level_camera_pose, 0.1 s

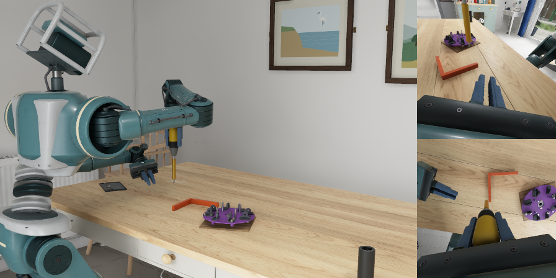R -131 287 1854, 0 100 1, 94 1 -33, 36. L -231 454 1938, 41 36 -84, -91 17 -37, 10. Base. Camera 543, 0 14 99, 100 0 0
R467572713500600501594501467036 L442614735541536416409517463010 B500500500

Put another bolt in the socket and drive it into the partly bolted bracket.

R478572708500600501595500467000 L435616741537551423408532478010
